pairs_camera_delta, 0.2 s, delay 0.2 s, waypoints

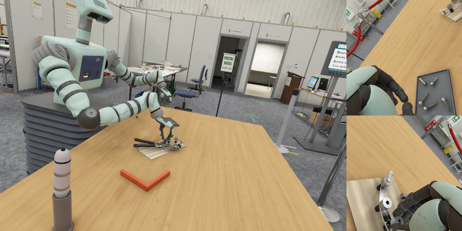R -39 111 979, -14 94 30, 95 21 -23, 9, tips 13 28 105, 20 48 106, 5 50 106. L -52 -71 1317, -14 94 30, -88 -26 39, 0, tips 15 -32 90, 15 -47 91, 6 -37 62. Base. Camera 449, 14 -94 -30

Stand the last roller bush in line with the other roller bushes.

R: position x=-1 y=+4 z=+2 rotation rx=+0.1 ry=-0.3 rz=-0.1 grip=-9 thumb thumb_x=+1 thumb_y=+8 thumb_z=-3 index index_x=-1 index_y=-4 index_z=-1 middle middle_x=+0 middle_y=-3 middle_z=-1 | L: position x=+0 y=+0 z=+0 thumb thumb_x=+0 thumb_y=+0 thumb_z=+1 index index_x=+0 index_y=+0 index_z=+0 middle middle_x=+0 middle_y=+0 middle_z=+0 | base forward=+0 left=+1 turn_left=+0.0
